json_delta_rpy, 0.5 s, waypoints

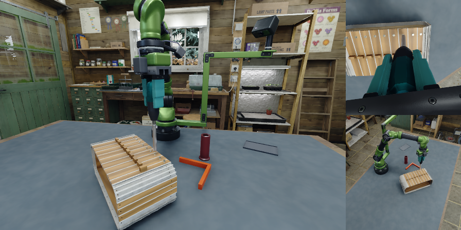R 451 70 286, -1 1 -100, 59 80 0, 31. Camera 864 198 366, -95 -17 -26, -18 98 0

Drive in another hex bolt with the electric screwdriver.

{"arm": {"position": {"x": -0.8, "y": -0.3, "z": -11.8}, "grip": 0.00}}
